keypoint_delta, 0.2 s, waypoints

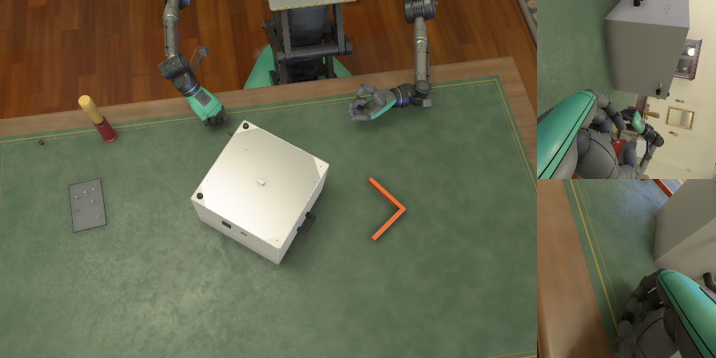R -170 1291 700, 0 100 0, 80 0 -60, 4, tips 18 33 106, 18 62 107, 7 44 68, -10 41 61, -22 40 55. L 232 1169 700, -85 -49 21, 49 -55 68, 13, tips 17 -27 107, 17 -67 108, 7 -43 74, -10 -40 66, -22 -39 60. Base. Camera 1296, 0 93 36, 100 0 0

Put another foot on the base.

R500491500504501497497501503t500502499i500499500m500500500r500500500l501500500 L500500500498502497503498503t500500500i500500500m500500500r500500500l500500500 B500500500
